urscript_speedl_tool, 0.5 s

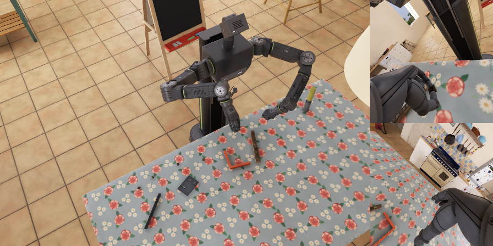R 165 1317 985, 0 100 0, 48 0 -88, 81, tips 13 -10 103, 18 89 104, 3 89 105, -11 90 102, -24 88 86. L 441 1672 1275, -3 100 1, 99 3 -14, 4, tips 15 -27 90, 15 -49 91, 6 -38 53, -9 -36 47, -18 -35 43. Base. Camera 2513, -5 80 60, 100 6 0

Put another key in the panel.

speedl(in_tool([0.000, 0.000, 0.000, 0.00, 0.00, 0.00]), a=5) # right
rq_move(0) # right
set_thumb([0.000, 0.000, 0.000]) # right
set_index([0.000, 0.000, 0.000]) # right
set_middle([0.000, 0.000, 0.000]) # right
set_ring([0.000, 0.000, 0.000]) # right
set_little([0.000, 0.000, 0.000]) # right
speedl(in_tool([-0.058, -0.028, 0.000, 0.00, -0.02, -0.62]), a=5) # left
rq_move(255) # left
set_thumb([0.000, 0.000, 0.000]) # left
set_index([0.000, 0.000, 0.000]) # left
set_middle([0.000, 0.000, 0.000]) # left
set_ring([0.000, 0.000, 0.000]) # left
set_little([0.000, 0.000, 0.000]) # left
set_base([0.000, 0.000, 0.000])
